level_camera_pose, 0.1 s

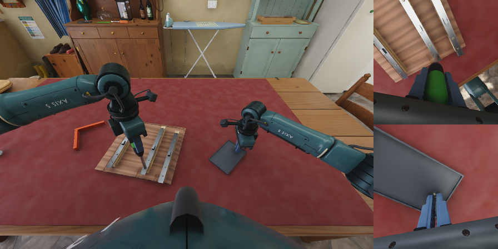R 223 516 371, 0 100 2, 8 -2 100, 5. L -153 358 273, -1 100 -3, 60 -2 -80, 30. Base. Head 0 45. Camera 531, 0 70 71, 100 0 0
R556629343500600502508498600005 L462589318499600497560498420030 B500500500 E500500

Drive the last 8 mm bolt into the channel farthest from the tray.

R556630343500600501509499600007 L462591318499600497560498420000 E501500
